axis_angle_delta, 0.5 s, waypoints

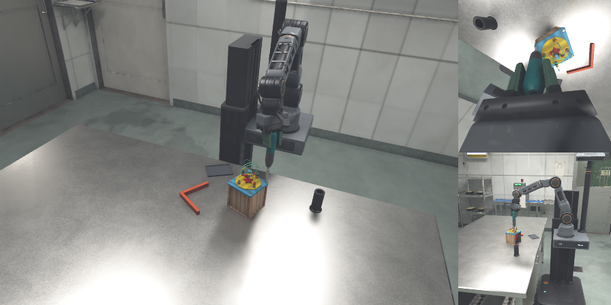R 97 -462 291, 15 -15 -98, -68 -74 1, 30. Base. Camera 270 -1441 872, -27 80 -54, 94 35 5

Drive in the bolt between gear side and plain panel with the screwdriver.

position: 0.0 0.1 -0.6; rotation: 0.33 0.94 -0.10 0.2; gripper: 0.0
